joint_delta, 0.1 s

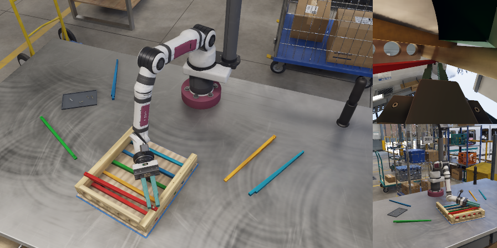R joints 13 69 94 105 85 -12, 585 53 833, 81 57 -14, -58 81 0, 14. Camera 1027 354 1741, -63 -26 -73, -36 93 -2

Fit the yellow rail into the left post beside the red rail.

hold
